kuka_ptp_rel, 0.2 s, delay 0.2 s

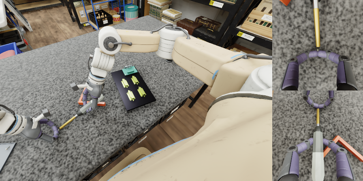R joints 81 21 -78 88 -67 1 154, 425 -25 52, 1 53 -85, 100 0 1, 20, tips 0 -18 145, 0 19 146. L joints 83 26 -87 87 -73 -1 150, 426 126 -1, 0 -31 -95, -100 0 0, 0, tips 0 7 130, 0 -6 131. Torso joints 397. Base. Head -37 52. Camera 93 -45 498, 49 -37 -79, -60 -80 0

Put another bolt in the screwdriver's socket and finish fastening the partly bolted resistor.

R: PTP_REL {A1 -0.26, A2 -0.37, A3 0.00, A4 -0.02, A5 0.16, A6 -0.56, A7 0.60}
R: GRIP(5.1)
L: PTP_REL {A1 0.03, A2 -0.01, A3 -0.01, A4 -0.23, A5 0.00, A6 0.09, A7 -0.20}
L: SET_index({index_x 0.0, index_y 1.0, index_z 0.0})
